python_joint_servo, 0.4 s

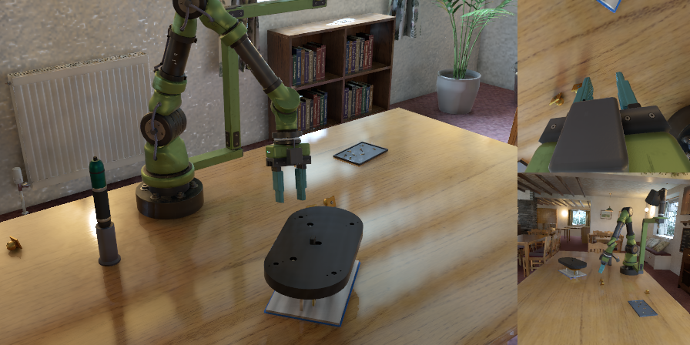R joints -34 13 15 133 -50 43 82, 261 183 70, 29 -16 -94, -24 -97 9, 45. Camera 1268 -612 718, -74 52 -42, 58 81 -2
arm.servo_j([-0.591, 0.221, 0.258, 2.314, -0.867, 0.759, 1.435])
arm.gripper.move(0.045)

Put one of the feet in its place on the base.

arm.servo_j([-0.783, 0.360, 0.201, 2.236, -0.952, 0.679, 1.723])
